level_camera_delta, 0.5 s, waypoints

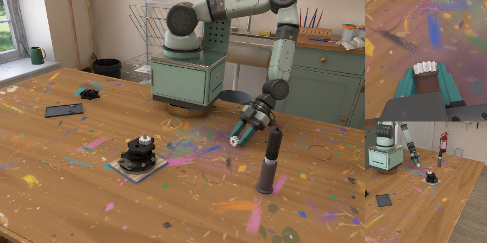R 212 523 864, -59 71 -40, -56 0 83, 35. Camera 545, 2 47 88, 100 -3 0

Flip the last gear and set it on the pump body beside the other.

R494479497504499498490
